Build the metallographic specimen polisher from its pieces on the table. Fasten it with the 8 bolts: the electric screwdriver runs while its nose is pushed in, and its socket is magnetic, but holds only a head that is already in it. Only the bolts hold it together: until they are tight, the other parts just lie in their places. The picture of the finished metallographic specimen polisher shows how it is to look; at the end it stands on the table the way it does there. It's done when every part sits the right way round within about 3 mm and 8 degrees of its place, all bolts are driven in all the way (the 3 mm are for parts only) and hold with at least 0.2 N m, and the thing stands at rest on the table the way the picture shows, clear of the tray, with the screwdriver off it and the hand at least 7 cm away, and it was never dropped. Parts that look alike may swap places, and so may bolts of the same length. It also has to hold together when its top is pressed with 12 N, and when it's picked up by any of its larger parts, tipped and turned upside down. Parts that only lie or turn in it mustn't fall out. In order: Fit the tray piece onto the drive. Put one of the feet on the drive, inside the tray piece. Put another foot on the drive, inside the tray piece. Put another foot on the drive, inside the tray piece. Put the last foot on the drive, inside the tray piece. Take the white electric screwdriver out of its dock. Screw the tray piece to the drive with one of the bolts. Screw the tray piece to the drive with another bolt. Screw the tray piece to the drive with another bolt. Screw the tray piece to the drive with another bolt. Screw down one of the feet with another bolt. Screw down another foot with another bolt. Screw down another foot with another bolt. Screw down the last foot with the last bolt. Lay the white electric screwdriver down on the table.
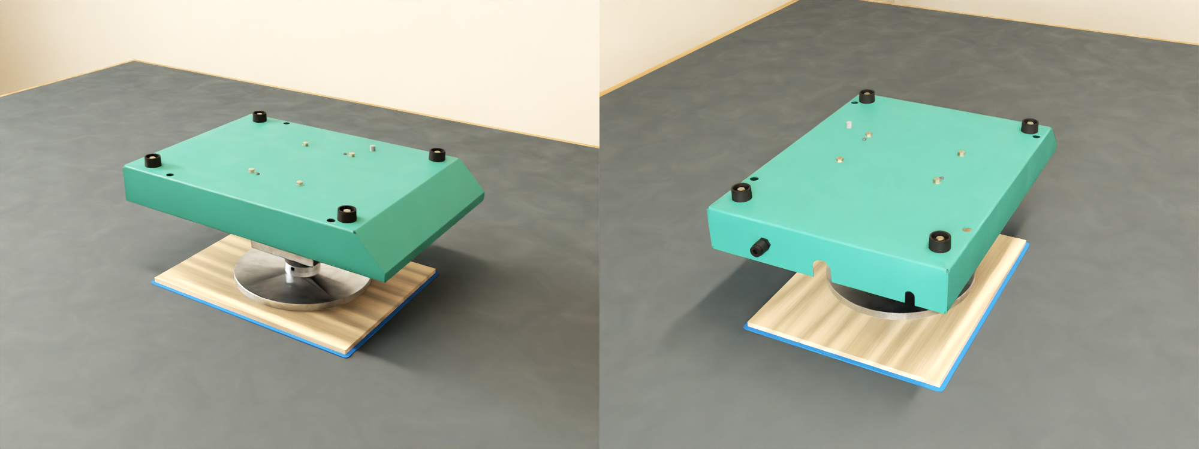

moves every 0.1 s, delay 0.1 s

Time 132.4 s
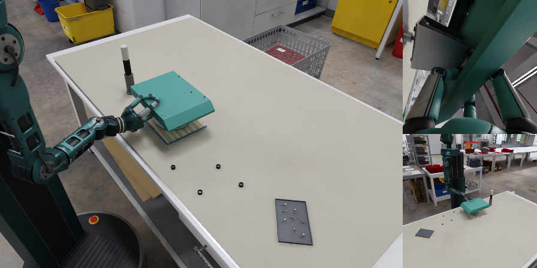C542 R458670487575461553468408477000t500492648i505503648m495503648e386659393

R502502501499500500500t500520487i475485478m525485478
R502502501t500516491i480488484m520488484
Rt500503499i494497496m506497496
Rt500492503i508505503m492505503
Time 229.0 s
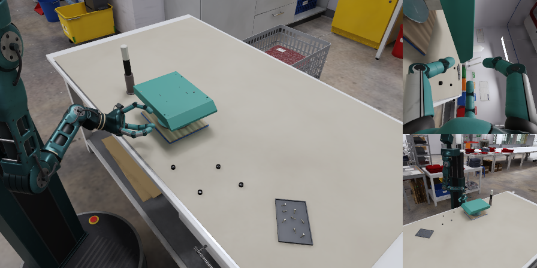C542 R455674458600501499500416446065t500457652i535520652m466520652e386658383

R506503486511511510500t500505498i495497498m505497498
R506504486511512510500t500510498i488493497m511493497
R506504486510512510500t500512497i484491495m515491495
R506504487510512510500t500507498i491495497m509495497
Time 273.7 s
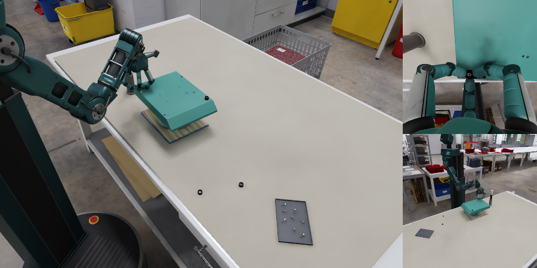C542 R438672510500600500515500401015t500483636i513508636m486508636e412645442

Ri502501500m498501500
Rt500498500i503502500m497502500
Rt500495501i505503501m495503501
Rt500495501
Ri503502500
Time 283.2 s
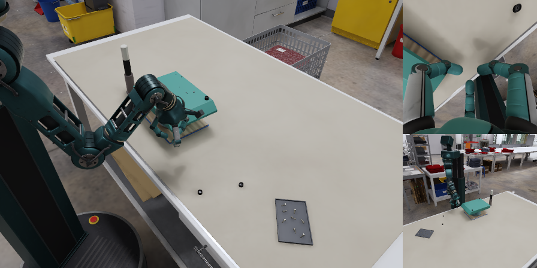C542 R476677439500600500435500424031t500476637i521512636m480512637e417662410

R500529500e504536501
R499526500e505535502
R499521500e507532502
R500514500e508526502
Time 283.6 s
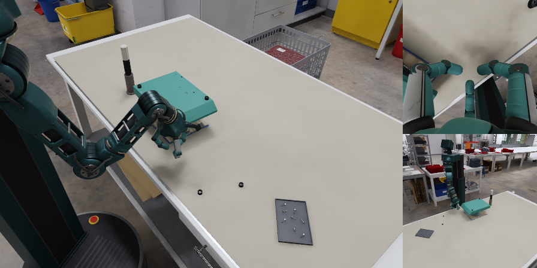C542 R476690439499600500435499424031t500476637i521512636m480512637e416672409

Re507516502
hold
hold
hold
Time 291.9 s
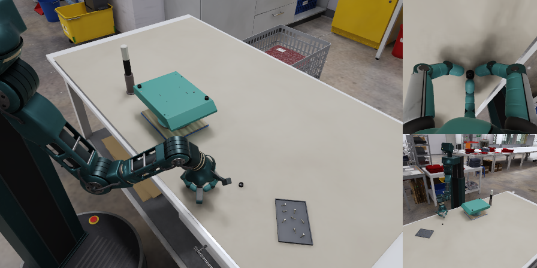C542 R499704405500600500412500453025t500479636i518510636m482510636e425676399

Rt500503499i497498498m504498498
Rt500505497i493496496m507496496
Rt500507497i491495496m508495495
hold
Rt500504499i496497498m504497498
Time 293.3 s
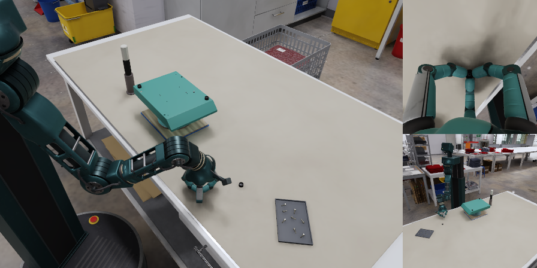C542 R499704405500600500412500453011t500485635i512507634m489507634e425676399

hold
Ri494497496
Ri494497496
Ri494497496
Ri494497496m506497496
Ri494497496m506497496
Ri494497496m506497496
Ri494497496m506497496
Ri494497496m506497496
Ri494497496m506497496
Ri494497496m506498496
Ri494497496
Ri494497496m506498496
Ri494497496m506498496
Ri494498496m506498496
Ri494498496m506498496
Ri494498496m506498496
Ri494498496m506498496
Ri494498496m506498496
Ri494498496m506498496
Ri494498496m506498496
Ri494498496m506498496
Ri494498496m506498496
Ri494498496m506498496
Ri494498496m506498496
Ri494498496m506498496
Ri494498496m506498496
Ri494498496m506498496
Ri494498496m506498496
Ri494498496m506498496
Ri494498496m506498496
Ri494498496m506498496
Ri493498496m506498496
Ri493498496m506498496
Ri493498496m506498496
Ri493498496m507498496
Ri493498496m507498496
Ri493498496m507498496
Ri493498496m507499496
R500498500i493498496m507499496
R500496500i493498496m507499496
R500493500i493498496m507499496
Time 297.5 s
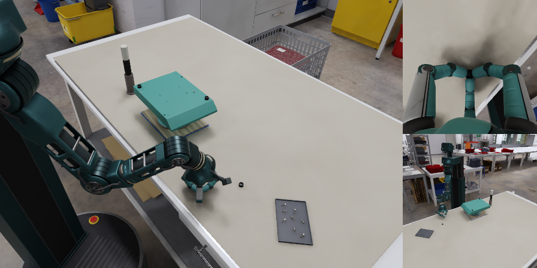C542 R499704405500600500412500453011t500485635i512507634m489507634e425676399

R500490501i493498496m507499496
R503488504500499500500i493498496m507499496
R506487508500498500500i493498496m507499496
R510486515500497500500i493498496m507499496
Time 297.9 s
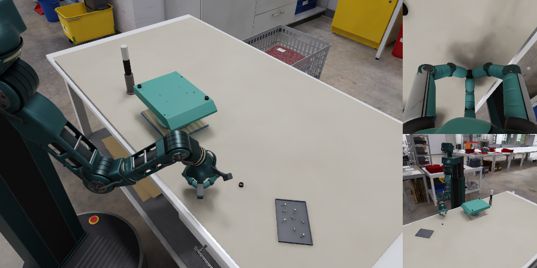C542 R500700406500600500412500452011t500485635i512507634m489507634e427675399

R515485522501496500500i493498496m507499496
R521486530501494500500i493498496m507499496
R524488535501493500500i493498496m507499496
R525487539501492499500i493498496m507499496
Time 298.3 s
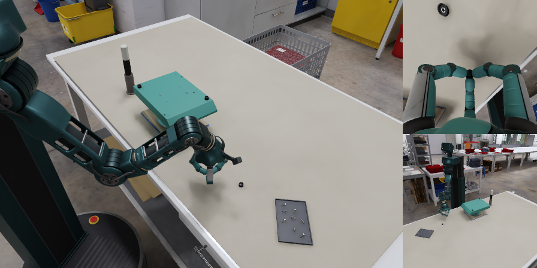C542 R507694417500600501416500445011t500485635i512507634m489507634e435671403

R524486542501492499500i493498496m507499496
R522485543501492499500i493498496m507499496
R522484543501492499500t500503499i493498496m507499496
R521483543501492499500i493498496m507499496
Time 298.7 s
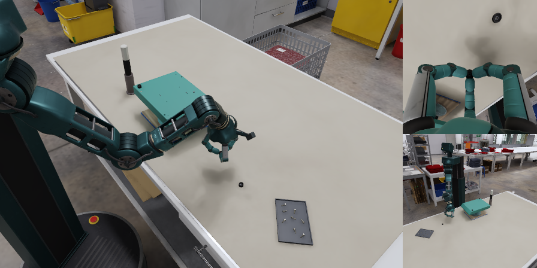C542 R518687436500600502423501436011t500485635i512507634m489507634e446662411

R520482544501492499500i493498496m507499496
R517482545501492499500t500503498i493498496m507499496
R514482545501492499500i493498496m507499496
R511482544501491499500i493498496m507499496
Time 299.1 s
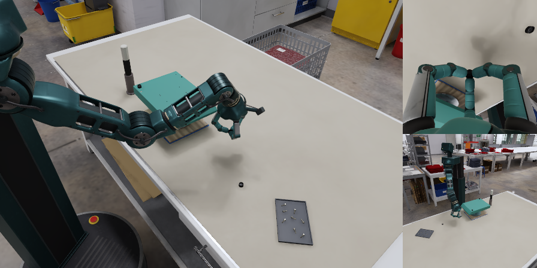C542 R526680455500600503432502427011t500485635i512507634m489507634e455650421

R507482545501491499500i493498495m507499496
R501483546501491499500i493499495m507499496
R496484547500490499500i493499495m507499496
R490485546500490499500i493499496m507499496
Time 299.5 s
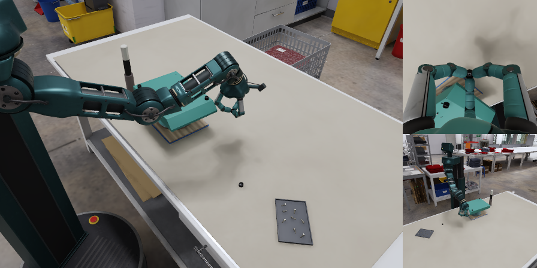C542 R528673475500600503443503418011t500485635i512507634m489507634e460636431

R484486545500490499500i493499496m507499496
R477489545500490500500i493499496m507499496
R473491544500490500500i493499496m507499496
R470493542500489500500i493499496m507499496
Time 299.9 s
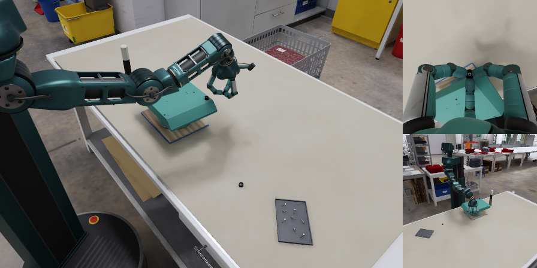C542 R520667495500600503456502410011t500485635i512507634m489506634e458627442

R468493538499490500500i493499496m507499496
R466494536499490501500i493499496m507499496
R464494534500490501500i493499496m507499496
R461496532500490500500i493499496m507499496
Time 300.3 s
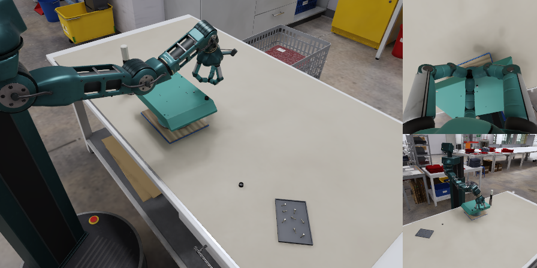C542 R505664512499600501471501404011t500485635i512507634m489506634e452624452

R460497531499490500500i493499496m507499496
R459496530499490500500i493499496m507499496
R459495528500491500500i493499496m507499496
R461498524500492500500i493499496m507499496
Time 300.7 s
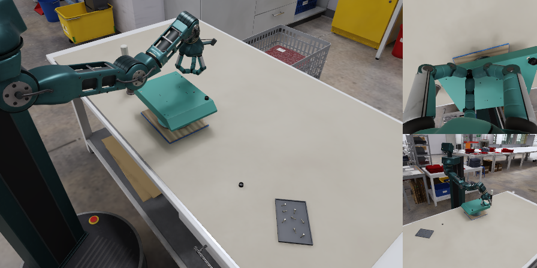C542 R488663525500600500485500401011t500485635i512507634m489506634e444625460

R466501521500493500500i493499496m507499496
R474506516500494501500i493499496m507499496
R481509510500496501500i493499496m507499496
R489510505501498500500i493499496m507499496
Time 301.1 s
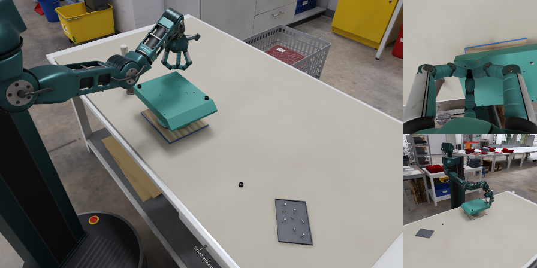C542 R474664533500600500495500400011t500485635i512507634m489506634e437628465

R496510503501499500500i493499496m507499496
R499509501500499500500i493499496m507499496
R500506500i493499496m507499496
Ri493499496m507499496
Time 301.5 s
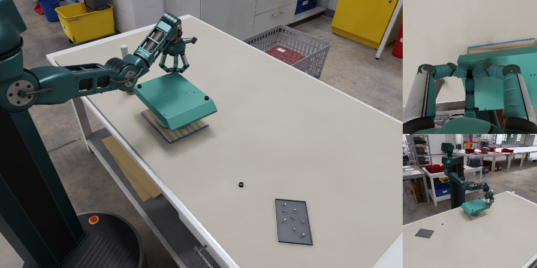C542 R472668534500600500497500400011t500485635i512507634m489506634e435630465

Ri493499496m507499496
Ri493499496m507499496
Ri493499496m507499496
R500500500i493499496m507499496
Ri493499496m507499496
Ri493499496m507499496
Ri493499496m507499496
Ri493499496m507499496
Ri493499496m507499496
Ri493499496m507499496
Ri493499496m507499496
Ri493499496m507499496
Ri493499496m507500496
Ri493499496m507500496
Ri493499496m507500496
Ri493499495m507500496
Ri493499495m507500496
Ri493499496m507500496
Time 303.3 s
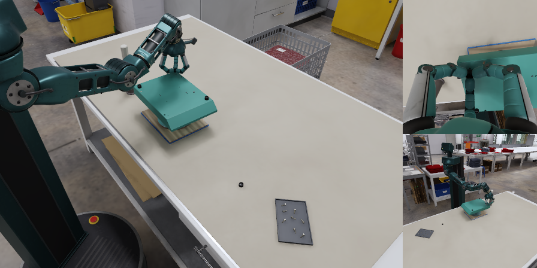C542 R472669534500600500497500400011t500485635i512507634m489506634e435630465

R500501500i493499496m507500496
R501504499i493499496m507500496
R501506499i493499496m507500496
R501505499i492499496m507500496
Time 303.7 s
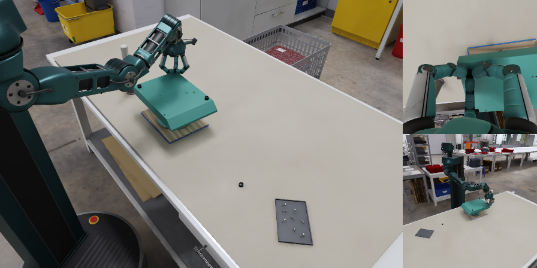C542 R472669534500600500497500400011t500485635i512507634m489506634e435631465

R500504500i492499496m507500496
R500504500i492499496m507500496
Ri492499495m507500496
Ri492499495m507500496
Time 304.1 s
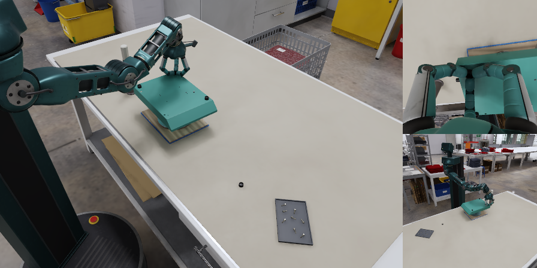C542 R473671534500600500497500400011t500485635i512507634m489506634e435632465

Rt500501499i496499498m504500498
Rt500501500i499500500m501500500
Rt500499500i501500500m499500500
Rt500498500i502501500m498501500
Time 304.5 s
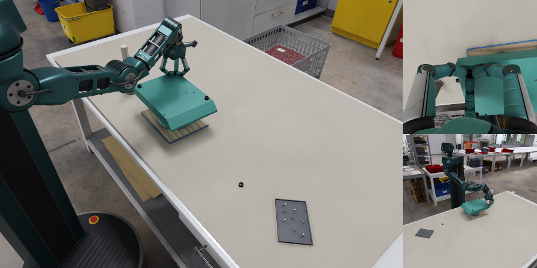C542 R473672534500600500497500400012t500485635i512507634m489506634e435632465

hold
hold
Rt500495500i504503500m495503500
Ri505503501m494504501
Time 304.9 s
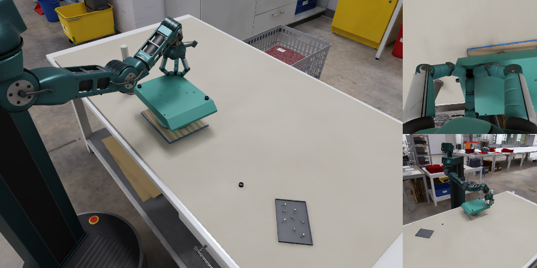C542 R473672534500600500497500400015t500483635i514508634m487507634e435632465

Rt500495501i505503502m494503502
hold
Ri502501501
hold
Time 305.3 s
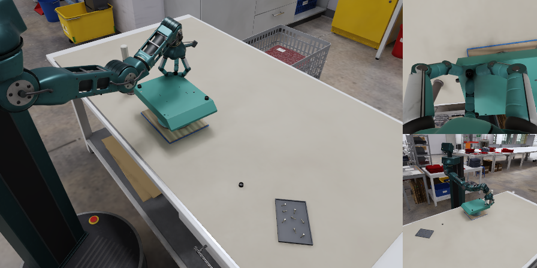C542 R473672534500600500497500400029t500477636i519511636m481511636e435632465

R500498500t500499500i502501500m498501500
R500493500
R500488501t500498500i502501500m498501500
R501484501
R500486500
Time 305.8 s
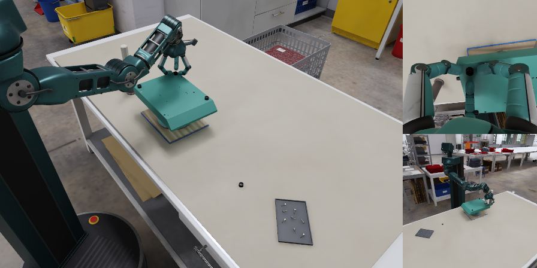C542 R473669534500600501497501400032t500476636i521512636m479512636e435630465

hold
hold
hold
hold
hold
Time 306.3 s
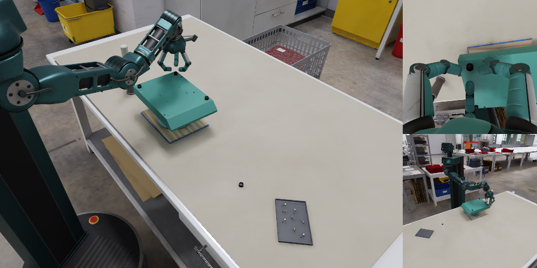C542 R473665535500600500497500400034t500475636i522513636m478512636e436629466

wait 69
R501500500
R504500497500501500500
R508500493500502500500t500501500
R514501487500504501500
R519501482499505501500
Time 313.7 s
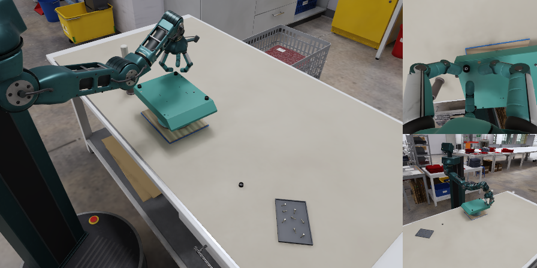C542 R475666533500600500495500400034t500475636i522513636m478512636e437629465

R526501475499507501500
R531501470499509501500
R533500466500510501500i499500500m501500500
R534500464500510501500
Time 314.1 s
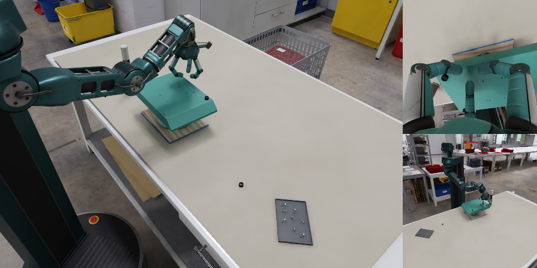C542 R487666521498600500483499401033t500476636i522513636m478512636e442630460

R533500464499510501500
R532499463499510501500
R531498461499510500500t500502499i497498499m503499499
R529499459499510500500t500504498i494497497m506497497
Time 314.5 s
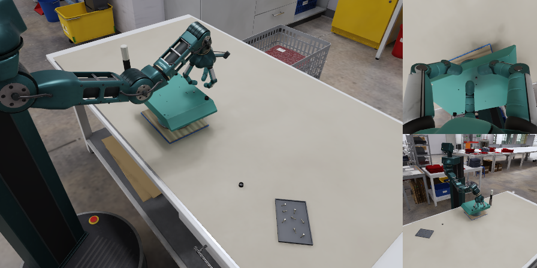C542 R502666505496600500469499405032t500476636i521512636m479512636e449632451

R528500457500510500500t500500501i500500501m500500501
R527502457500510500500t500499501i501501501m499501501
R524504457499511501500
R521506458499511501500
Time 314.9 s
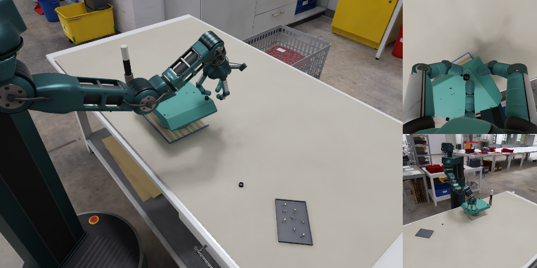C542 R514666487496600500454498411029t500477636i519511636m481511636e455634441

R520509457500511500500
R519511456500510499500
R518514456500510500500
R517516456499510500500
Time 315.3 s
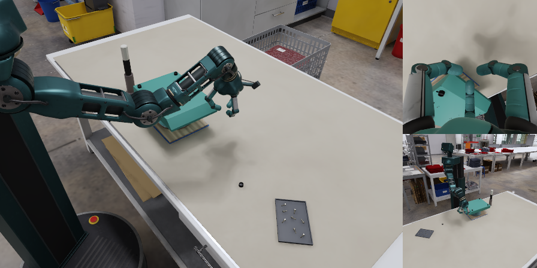C542 R522670468496600501441498420029t500477636i520511636m480511636e458638431

R515517456499510499500
R513517456500510499500
R511519456500511499500
R510519456499511499500
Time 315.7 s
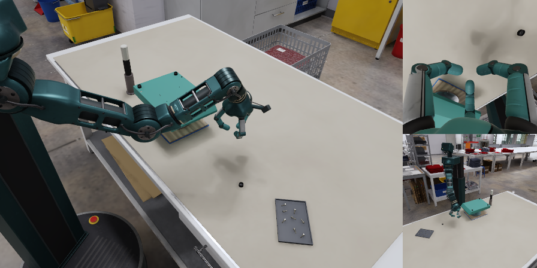C542 R529678448496600501429498430029t500477636i520511636m480511636e459643421

R509519455499510499500
R507520454500510499500
R505521457500510498500
R503521460499509498500
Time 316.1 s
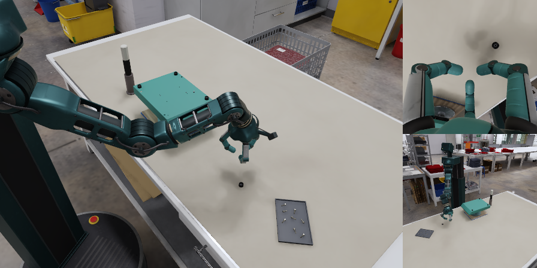C542 R532687429498600501418499442029t500477636i520511636m480511636e457649411

R502519467499507499500
R501518474499506499500
R500516483499504499500
R500514489500503499500
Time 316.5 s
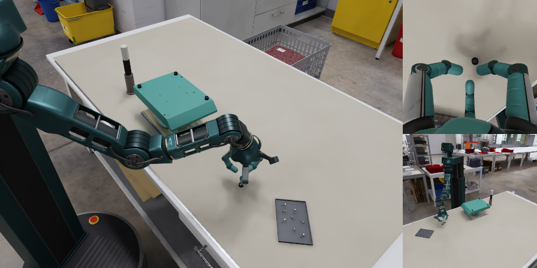C542 R533695415500600500413500451029t500477636i520511636m480511636e454654404

R500510495
R499507498
hold
R500501500
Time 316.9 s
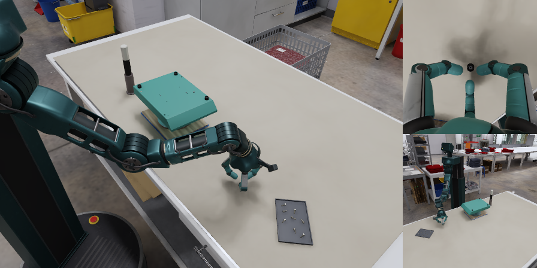C542 R533699413501600501412501453029t500477636i520511636m480511636e453655403

hold
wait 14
R500502499
R500505499
R500507499
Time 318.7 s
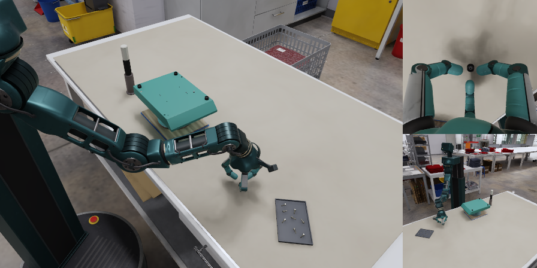C542 R533699413501600500412501453029t500477636i520511636m480511636e453656403

R500507499t500501500
R500507500
R500507500
R500506500
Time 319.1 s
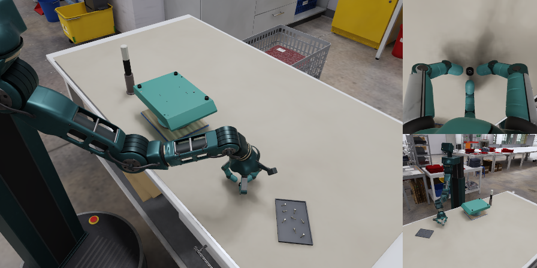C542 R533702413501600501412501453029t500477636i520511636m480511636e452656402

R501504500
R501503500
hold
hold
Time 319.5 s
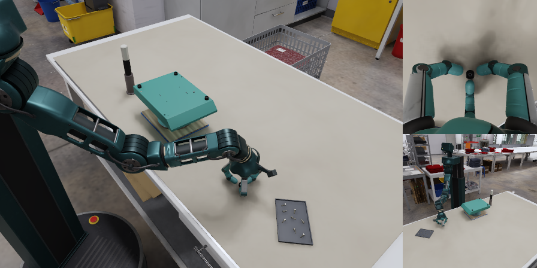C542 R533704413501600500412501453029t500478636i520511636m480511636e452656402

Rt500503500i497498500m503498500
Rt500505500
Rt500508500i493496500m507496500
Rt500504500i496498500m504498500
Rt500503500i496498500m504498500
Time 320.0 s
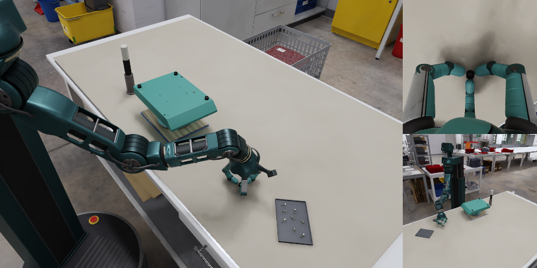C542 R533704413501600500412501453020t500483636i516509636m484509636e452656402

Rt500503500i496498500m504498500
hold
Rt500499500i499500500m501500500
Rt500501498i497498497m504498497
Rt500504496i493496494m507496494
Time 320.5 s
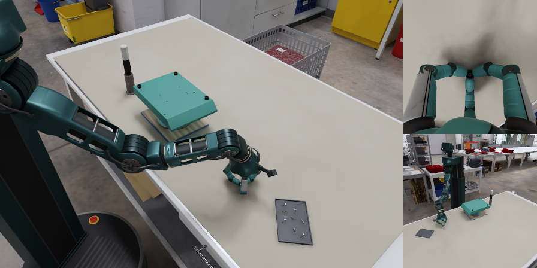C542 R533704413501600501412501453013t500485637i513507636m487507637e452656402

R500501500t500506496i492496494m508496494
hold
Ri493496496
hold
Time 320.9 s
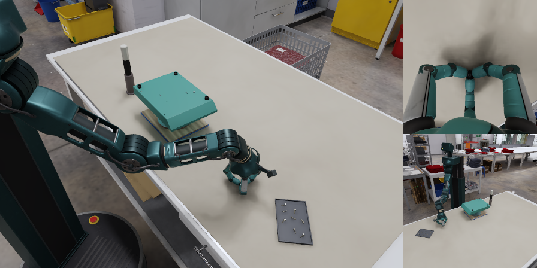C542 R533705413501600500412501453011t500486635i512507635m488507635e452656402

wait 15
Ri493495495
Ri493495495m506496496
Rt500504498i493495495m506496496
Ri493495495
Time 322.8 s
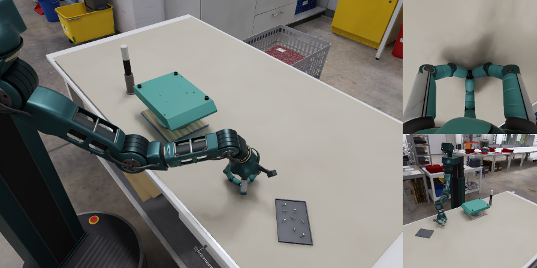C542 R533705413501600500412501453011t500486635i512507635m488507635e452656402

Ri493495495m506496495
Ri493495495m506496495
Ri493495495m506496495
Ri493495495m506496495
Ri493495495m506496495
Ri494495495m506496495
Ri494495495m506495495
Ri494495495
Ri494495495
Ri494495495
Ri494495495
Ri494495495
Ri494495495
Ri494495495
Ri494495495m506495496
Ri494495495m506495496
